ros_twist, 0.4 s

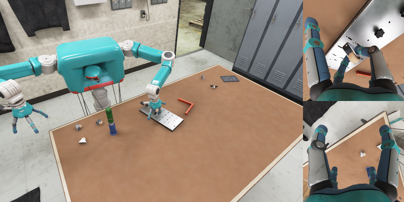R 422 -401 253, 0 0 -100, -33 94 0, 126, tips 0 -73 123, 72 0 123, 0 72 123, -72 0 123. L 463 304 70, -6 20 -98, -94 -34 -1, 15, tips 0 14 123, 87 0 116, 0 -14 123, -85 0 117. Base. Camera 1217 -114 895, -68 34 -65, 45 90 0

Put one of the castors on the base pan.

right_twist: {linear: {x: 0.000, y: 0.000, z: 0.000}, angular: {x: 0.00, y: 0.00, z: 0.00}}
right_gripper: {position: 0.126}
right_thumb: {thumb_x: 0.000, thumb_y: 0.000, thumb_z: 0.000}
right_index: {index_x: 0.000, index_y: 0.000, index_z: 0.000}
right_middle: {middle_x: 0.000, middle_y: 0.000, middle_z: 0.000}
right_ring: {ring_x: 0.000, ring_y: 0.000, ring_z: 0.000}
left_twist: {linear: {x: -0.001, y: -0.003, z: -0.042}, angular: {x: 0.00, y: 0.00, z: 0.00}}
left_gripper: {position: 0.000}
left_thumb: {thumb_x: 0.000, thumb_y: 0.000, thumb_z: 0.000}
left_index: {index_x: 0.000, index_y: 0.000, index_z: 0.000}
left_middle: {middle_x: 0.000, middle_y: 0.000, middle_z: 0.000}
left_ring: {ring_x: 0.000, ring_y: 0.000, ring_z: 0.000}
cmd_vel: {linear: {x: 0.000, y: 0.000}, angular: {z: 0.000}}
